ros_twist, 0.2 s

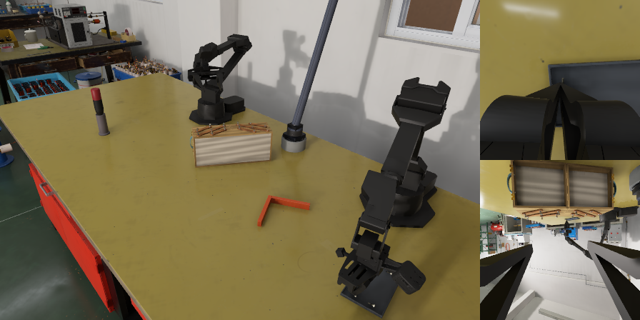R 197 -277 222, 35 88 -32, -93 37 -2, 66. L 458 572 22, -1 0 -100, -100 -5 1, 0. Camera 1002 781 664, -58 -64 -50, -74 67 1

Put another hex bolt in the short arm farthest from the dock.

right_twist: {linear: {x: 0.000, y: 0.000, z: 0.000}, angular: {x: 0.00, y: 0.00, z: 0.00}}
right_gripper: {position: 0.066}
left_twist: {linear: {x: -0.011, y: -0.001, z: 0.000}, angular: {x: 0.00, y: -0.01, z: -0.03}}
left_gripper: {position: 0.000}
